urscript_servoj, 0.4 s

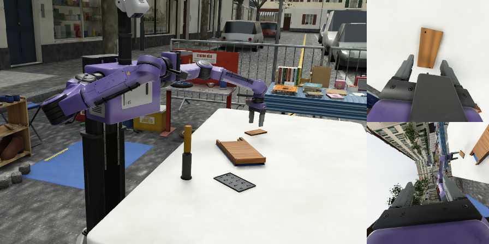R joints 78 59 127 102 141 64 17, 484 -99 1235, 0 100 -1, 0 -1 -100, 74. L joints 130 83 28 61 -49 -88 69, 401 703 826, 0 0 -100, 94 -34 0, 70. Torso joints 692. Base. Camera 1267 -1147 1392, -58 77 -28, 79 61 3
servoj([1.3539, 1.0321, 2.2097, 1.7866, 2.4554, 1.1085, 0.2882]) # right
rq_move(54) # right
servoj([2.2763, 1.4476, 0.4933, 1.0608, -0.8569, -1.5331, 1.2041]) # left
rq_move(65) # left
set_torso([0.692])
set_base([0.000, 0.000, 0.0000])

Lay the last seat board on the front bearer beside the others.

servoj([1.3537, 1.0312, 2.2097, 1.7857, 2.4550, 1.1085, 0.2866]) # right
servoj([2.1839, 1.3972, 0.4826, 1.0114, -0.7921, -1.4550, 1.1392]) # left
set_base([0.000, 0.000, -0.0003])
